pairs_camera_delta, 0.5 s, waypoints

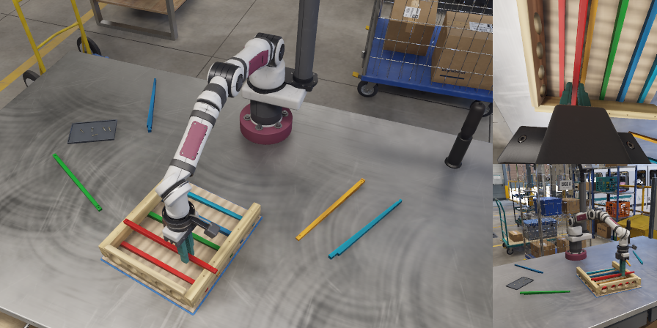R -140 217 1057, 2 69 73, 52 -63 58, 10. Camera 1741, -2 -68 -73

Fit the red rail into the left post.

position x=-18 y=+6 z=-13 rotation rx=-1.4 ry=-2.3 rz=-1.1 grip=-10
